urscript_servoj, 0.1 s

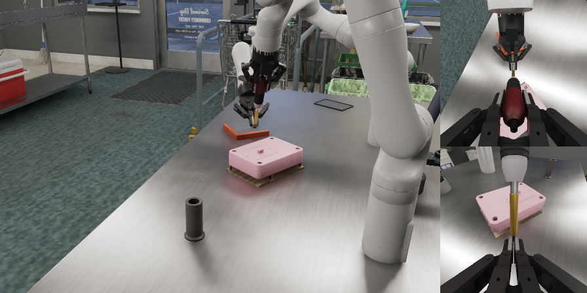R joints -31 68 -49 88 -8 60 117, 480 -137 98, -35 76 -55, 91 42 1, 1. L joints 16 22 -30 100 0 36 26, 440 -49 248, 18 -41 -90, -92 -38 -1, 29. Camera 152 1186 579, 29 -87 -39, -95 -32 0
servoj([-0.5348, 1.1812, -0.8552, 1.5388, -0.1412, 1.0554, 2.0375]) # right
rq_move(251) # right
servoj([0.2770, 0.3913, -0.5218, 1.7457, 0.0024, 0.6296, 0.4562]) # left
rq_move(168) # left

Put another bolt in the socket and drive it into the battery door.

rq_move(209) # right
servoj([0.2742, 0.3917, -0.5239, 1.7481, 0.0000, 0.6250, 0.4595]) # left
rq_move(255) # left
